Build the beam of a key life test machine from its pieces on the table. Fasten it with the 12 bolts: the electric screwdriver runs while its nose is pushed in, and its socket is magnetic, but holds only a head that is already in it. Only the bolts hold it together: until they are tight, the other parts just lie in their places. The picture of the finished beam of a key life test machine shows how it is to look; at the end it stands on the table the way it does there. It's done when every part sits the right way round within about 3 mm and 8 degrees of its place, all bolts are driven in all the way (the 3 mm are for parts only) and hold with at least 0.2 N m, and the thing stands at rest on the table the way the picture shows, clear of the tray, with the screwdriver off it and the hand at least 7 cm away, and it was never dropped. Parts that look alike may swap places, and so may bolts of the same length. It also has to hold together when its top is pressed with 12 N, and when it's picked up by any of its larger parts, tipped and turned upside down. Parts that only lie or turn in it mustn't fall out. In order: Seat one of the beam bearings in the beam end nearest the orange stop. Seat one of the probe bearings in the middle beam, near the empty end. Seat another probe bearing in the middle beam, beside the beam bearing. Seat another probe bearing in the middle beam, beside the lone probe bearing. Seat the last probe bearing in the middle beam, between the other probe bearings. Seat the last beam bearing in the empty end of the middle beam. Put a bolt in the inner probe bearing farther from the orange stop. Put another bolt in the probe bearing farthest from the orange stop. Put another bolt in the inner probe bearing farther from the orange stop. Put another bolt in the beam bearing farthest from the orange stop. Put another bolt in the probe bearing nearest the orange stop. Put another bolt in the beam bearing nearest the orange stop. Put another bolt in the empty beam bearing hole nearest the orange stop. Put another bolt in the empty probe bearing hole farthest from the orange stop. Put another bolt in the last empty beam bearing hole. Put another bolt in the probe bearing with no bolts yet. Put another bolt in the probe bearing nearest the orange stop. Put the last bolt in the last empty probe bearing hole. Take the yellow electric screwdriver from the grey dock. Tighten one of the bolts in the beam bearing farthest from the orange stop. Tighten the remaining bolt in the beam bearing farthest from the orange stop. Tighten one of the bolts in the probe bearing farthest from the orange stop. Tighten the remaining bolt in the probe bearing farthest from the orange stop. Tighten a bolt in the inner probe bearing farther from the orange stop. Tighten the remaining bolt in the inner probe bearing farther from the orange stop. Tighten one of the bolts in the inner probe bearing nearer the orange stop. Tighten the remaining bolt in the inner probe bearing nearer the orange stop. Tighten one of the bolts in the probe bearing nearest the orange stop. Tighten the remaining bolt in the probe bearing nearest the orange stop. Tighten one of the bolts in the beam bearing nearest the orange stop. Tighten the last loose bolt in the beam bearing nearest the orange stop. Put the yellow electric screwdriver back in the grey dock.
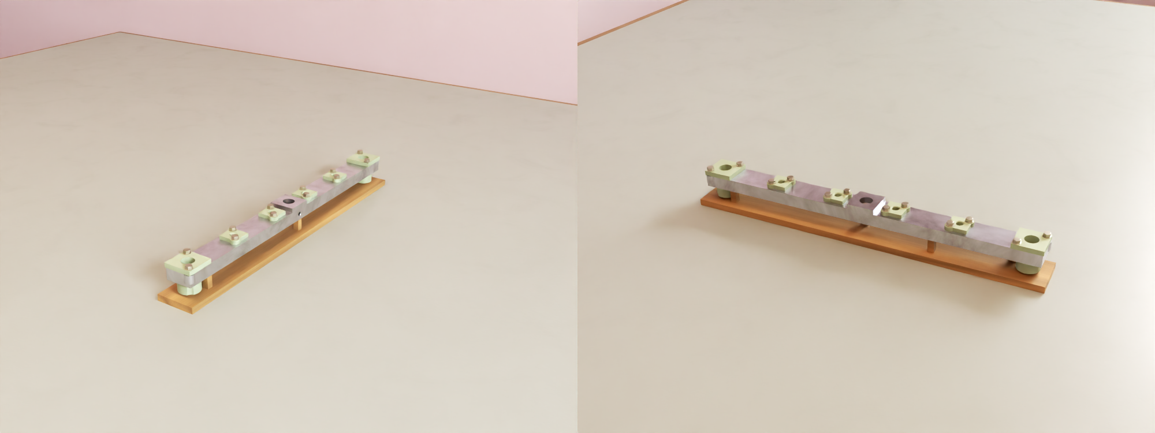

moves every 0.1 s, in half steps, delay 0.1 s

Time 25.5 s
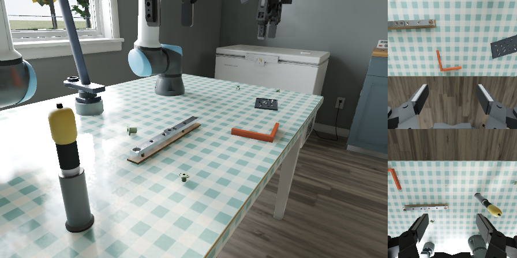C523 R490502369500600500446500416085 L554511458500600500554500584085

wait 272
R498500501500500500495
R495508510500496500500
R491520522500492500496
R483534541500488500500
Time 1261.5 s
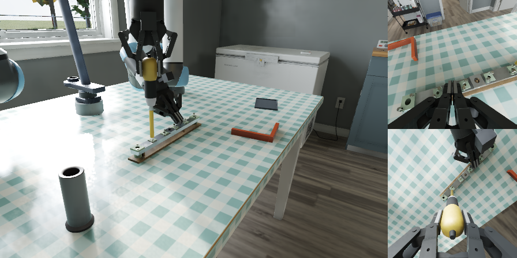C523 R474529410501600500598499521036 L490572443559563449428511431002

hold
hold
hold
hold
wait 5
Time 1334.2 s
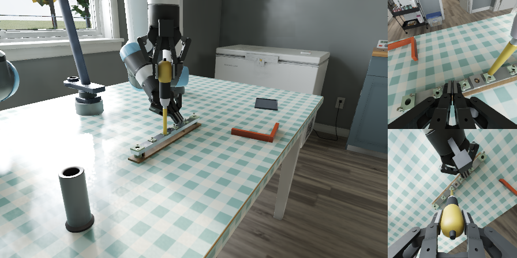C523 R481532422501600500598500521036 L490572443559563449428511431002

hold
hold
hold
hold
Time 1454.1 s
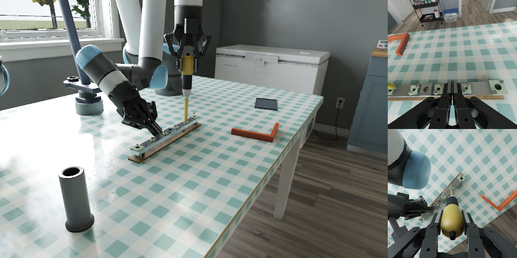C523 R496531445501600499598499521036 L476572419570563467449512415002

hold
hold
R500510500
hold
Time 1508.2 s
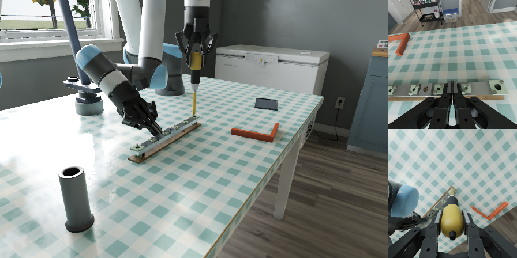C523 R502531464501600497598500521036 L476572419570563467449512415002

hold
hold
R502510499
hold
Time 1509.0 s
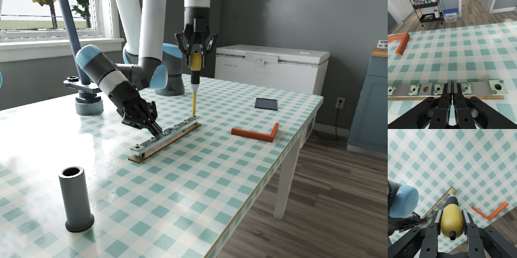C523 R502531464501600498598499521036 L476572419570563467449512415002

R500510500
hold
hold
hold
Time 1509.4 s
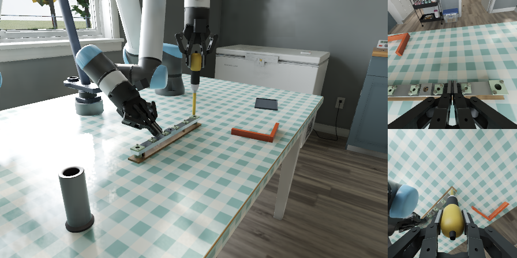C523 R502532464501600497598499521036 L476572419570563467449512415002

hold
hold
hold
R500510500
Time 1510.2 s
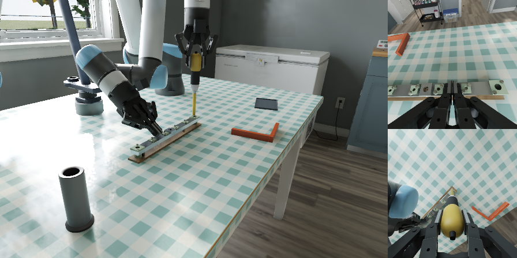C523 R502532464501600497598499521036 L476572419570563467449512415002

R501510497
hold
R500510500499500498500
hold
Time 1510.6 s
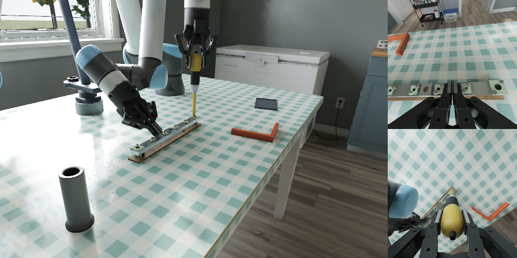C523 R502532464501600498597499522036 L476572419570563467449512415002

R502508499
hold
R502510499
hold
hold
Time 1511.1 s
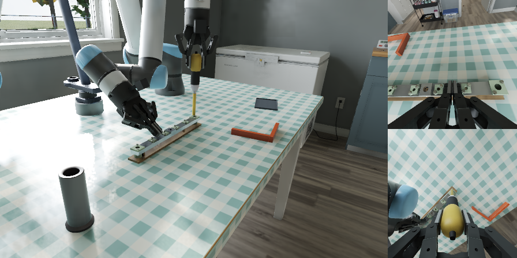C523 R502532464501600497598500521036 L476572419570563467449512415002

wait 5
R499508498
hold
R502510499
R502510499
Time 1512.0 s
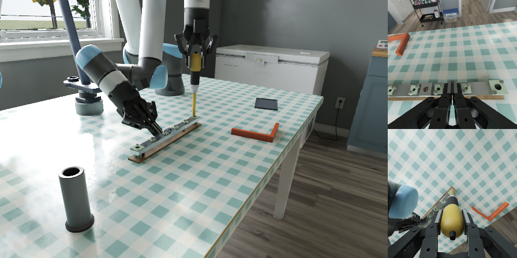C523 R502532464501600498598499521036 L476572419570563467449512415002

hold
hold
hold
hold
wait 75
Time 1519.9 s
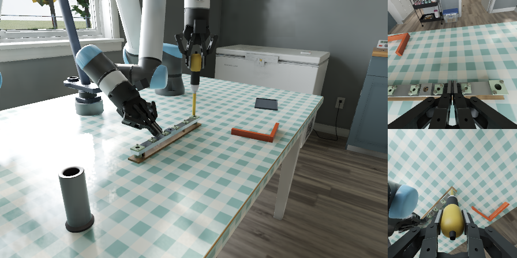C523 R502532464501600498598499521036 L476572419570563467449512415002

hold
hold
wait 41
R502508499
R500504500
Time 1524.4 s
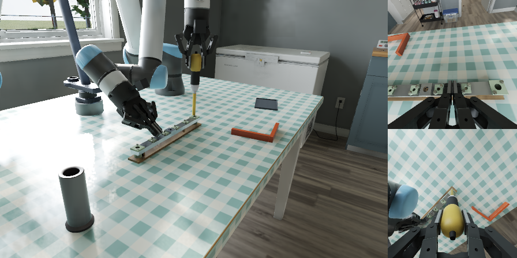C523 R502532464501600498598499521036 L476572419570563467449512415002

R500500500
R500492500
R501480497
R496466490
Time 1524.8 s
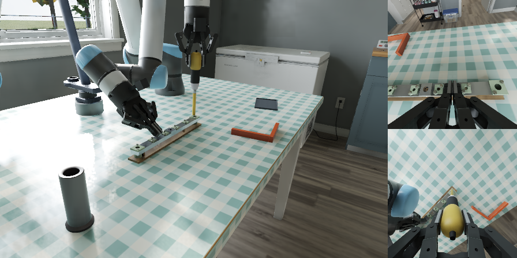C523 R502530464501600497598499521036 L476572419570563467449512415002

R490452480 L503508501
R485446465 L502504499
R481444451500502500500 L500496500
R476448439500508500500 L499484503
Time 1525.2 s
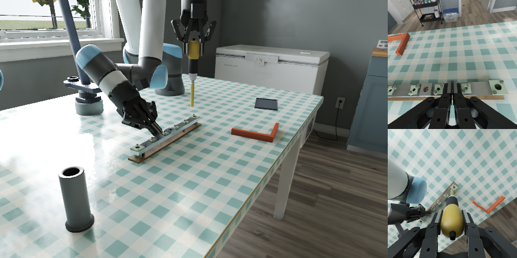C523 R499520458502600497598499521036 L476572419570564467449512415002

R472458433498522501500 L492468505
R469468425498540501500 L480454510
R465478418501556502500 L473448517500500500506
R465488414500566500500 L471446525501498502500
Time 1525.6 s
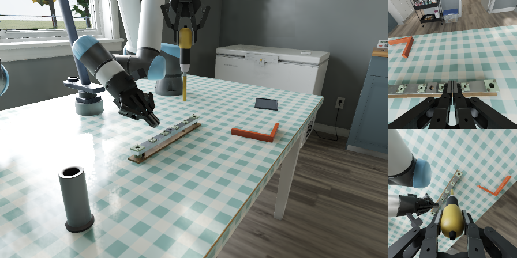C523 R493512442501600497600499499036 L473564421570564467449512415002

R464492409498570501500 L485452540501494509505
R466492408498570501500 L511464559501488513500
R464490409498572501500 L531474572501478521506
R462490410498572501500 L544480578502474525500
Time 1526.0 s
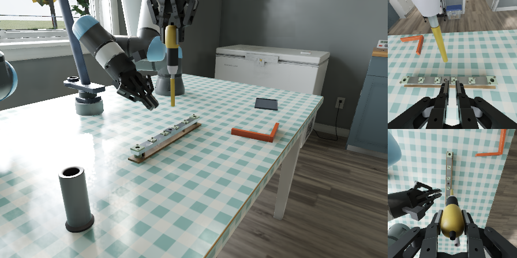C523 R485511422500600497585499447036 L472555431567569471453509412018

R461492411498570501500 L550480584499470529506
R460494410498572501500 L553482587499468529500
R460496407498572501500 L555482588499466532506
R459496405499572503500 L556482585499468529500
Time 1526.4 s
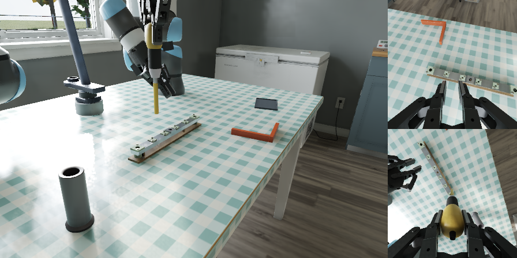C523 R476509402498600498545499411036 L483551450556581483473499404030

R460492402499572503500 L556482585499466529506
R463488403498570501500 L558482584499468529500
R462490406498570501500 L558482584500466531506
R464492409498572501500 L557484587499468529500
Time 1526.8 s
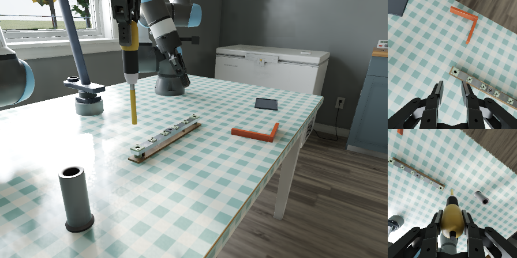C523 R467508381497600500492500400036 L496547469539592493497493400041

R462496410498572501500 L555484591499466529506
R460498410498570501500 L552484590501470528500
R462498413498562501500 L553484587499468529504
R469496425498548501500 L551484589499470529500
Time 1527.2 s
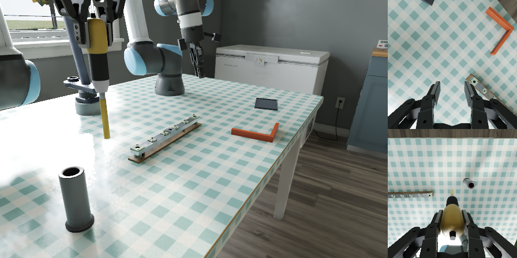C523 R459508361497600502441500419036 L507544488519598498522494403051

R477500437498532501500 L543486579500472523500
R479506447498516501500 L532488558501474521500
R482510457 L521492534501482513500
R487510464498500501500 L511496514501490506500
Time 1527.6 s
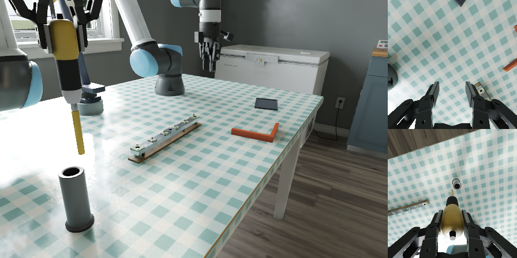C523 R453508347497600503426500433036 L515541503502600499542498409051

R490506473 L505500504504494502500
R495502484
R497498492
L500500500500500500500
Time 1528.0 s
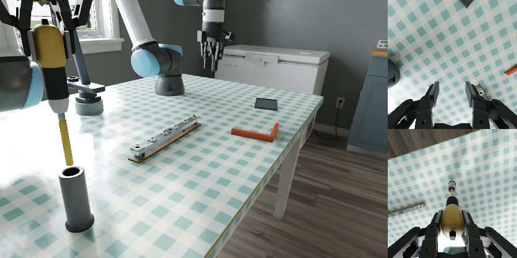C523 R451510342497600502426499433036 L516541504501600500545500411051

hold
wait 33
R502500499
R502504499
R500514500
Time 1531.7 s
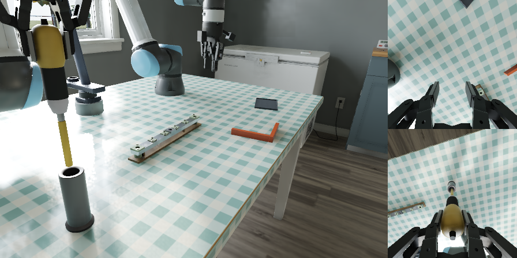C523 R451510342497600502426499433036 L516541504501600500545500411051

R498528501
R500540500
R502552499
R502556499
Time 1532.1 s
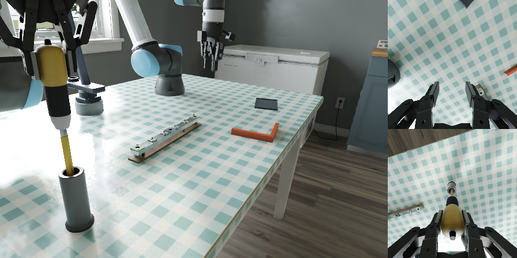C523 R451518342497600502426499433036 L516541504501600500545500411051

R500554500
R500550500
R500542500
R500530500
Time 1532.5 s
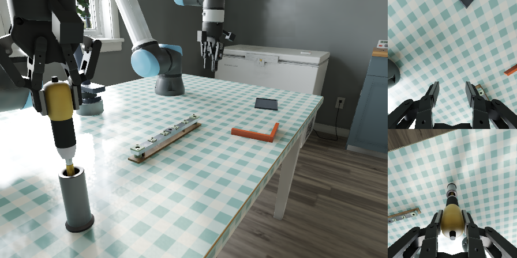C523 R451530342497600502426499433036 L516541504501600500545500411051

R500518500
R500512500
hold
hold
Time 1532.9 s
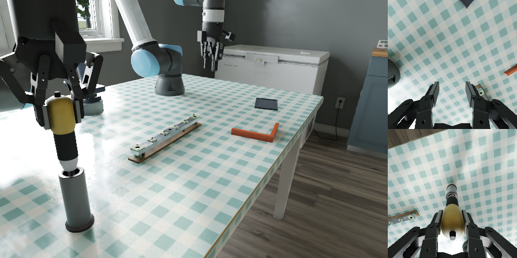C523 R451534342497600502426499433036 L516541504501600500545500411051

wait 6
R500500500
R500504500
R500508500
R498510501
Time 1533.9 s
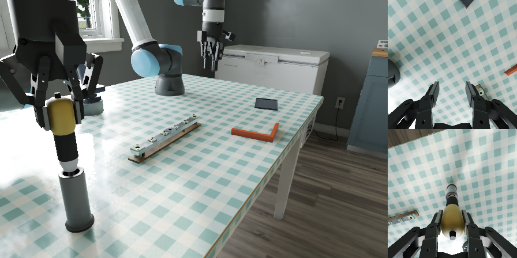C523 R451535342497600502426499433036 L516541504501600500545500411051

R498508501
R500508500
R500508500
R500506500
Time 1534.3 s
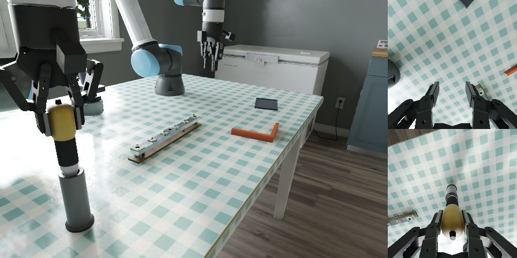C523 R451537342497600502426499433036 L516541504501600500545500411051

R499504498
R499506498
R500498500500500500500
R500496500498500501500
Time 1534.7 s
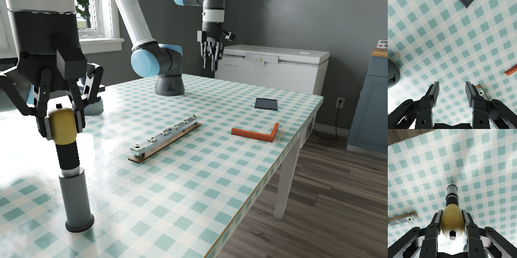C523 R451538342497600503426500433036 L516541504501600500545500411051

hold
hold
hold
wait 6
R499500498500500500517
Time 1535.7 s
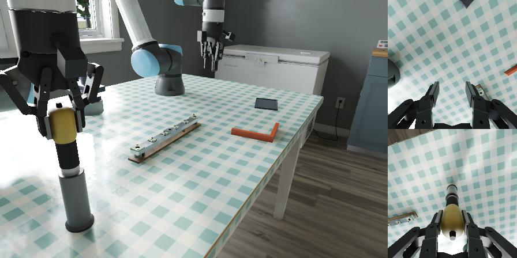C523 R451538342497600502426499433036 L516541504501600500545500411051

hold
hold
hold
R501500502498500501507
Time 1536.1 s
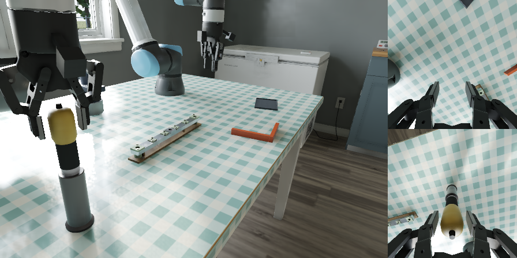C523 R451538342497600502426499433053 L516541504501600500545500411051

hold
R500500500500500500500
hold
hold
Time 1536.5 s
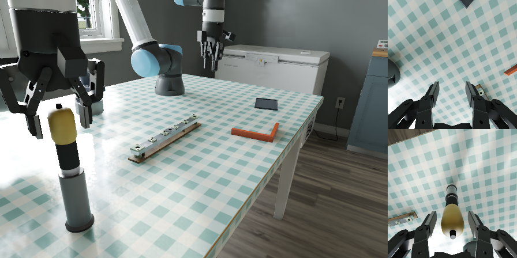C523 R451538342497600502426499433060 L516541504501600500545500411051

hold
R500494500
R503484501
R503470501
R502456499
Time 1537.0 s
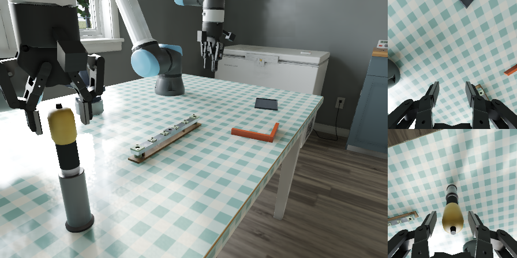C523 R452535342497600502426499433060 L516541504501600500545500411051

R502448499
R503446498
R501446497
R501450497
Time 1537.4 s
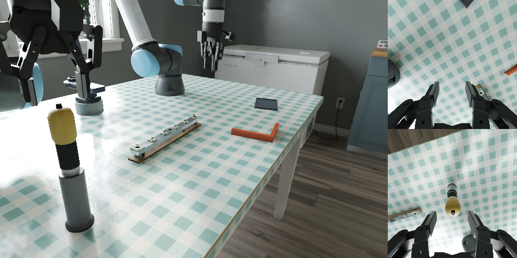C523 R452524342497600502426499433060 L516541504501600500545500411051

R500464500
R500478500
R502490499
hold
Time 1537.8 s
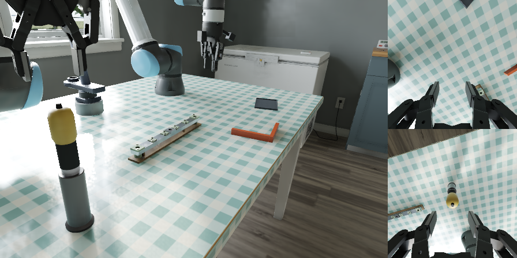C523 R452517342497600502426499433060 L516541504501600500545500411051

hold
hold
hold
hold
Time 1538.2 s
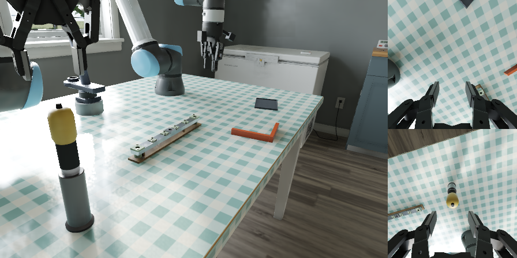C523 R452517342497600502426499433060 L516541504501600500545500411051

hold
hold
hold
hold
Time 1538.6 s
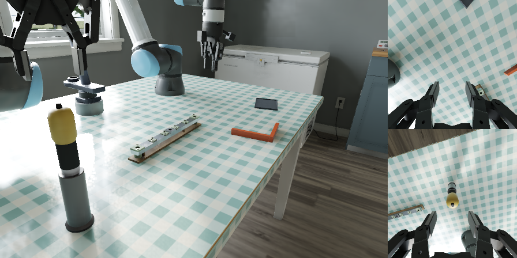C523 R452517342497600502426499433060 L516541504501600500545500411051

done
